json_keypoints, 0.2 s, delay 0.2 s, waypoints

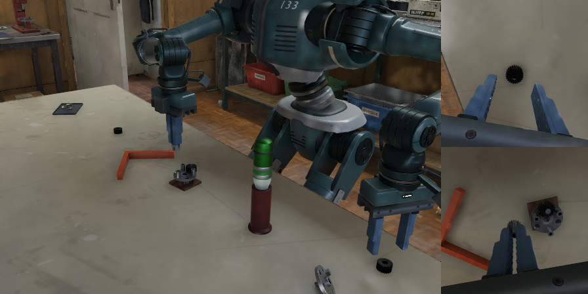R 438 23 97, -1 -1 -100, -18 98 -1, 7. L 328 547 53, -1 0 -100, 93 -36 -1, 46. Base. Camera 923 886 499, -54 -75 -40, -81 58 0
{"right": {"points": [438.3, 24.0, 216.9, 439.9, 9.6, 97.1, 435.1, 35.7, 96.8]}, "left": {"points": [328.6, 546.8, 173.1, 358.2, 535.0, 52.8, 296.9, 558.8, 53.4]}, "base": [0.0, 0.0, 0.000]}

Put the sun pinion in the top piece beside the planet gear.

{"right": {"points": [449.1, 73.9, 204.5, 452.0, 61.8, 84.6, 446.0, 85.1, 84.5]}, "left": {"points": [328.6, 546.9, 173.6, 358.1, 535.0, 53.4, 296.7, 558.8, 53.9]}, "base": [-0.3, -0.2, 0.000]}
